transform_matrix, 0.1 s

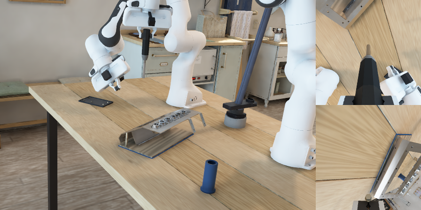R 449 -344 125, -18 70 -69, -52 52 67, 2. L 412 -181 394, -1 -1 -100, 93 -37 -1, 28. Camera 1229 1118 595, -54 -78 -31, -83 55 8
right matrix: -0.832 -0.525 -0.182 0.449 -0.484 0.524 0.701 -0.344 -0.273 0.671 -0.689 0.125; gripper: 0.002
left matrix: 0.372 0.928 -0.009 0.412 0.928 -0.373 -0.009 -0.181 -0.012 -0.005 -1.000 0.394; gripper: 0.028

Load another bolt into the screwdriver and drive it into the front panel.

right matrix: -0.966 -0.153 -0.206 0.445 -0.257 0.588 0.767 -0.323 0.004 0.794 -0.608 0.134; gripper: 0.000
left matrix: 0.372 0.928 -0.009 0.412 0.928 -0.372 -0.009 -0.181 -0.012 -0.005 -1.000 0.395; gripper: 0.000
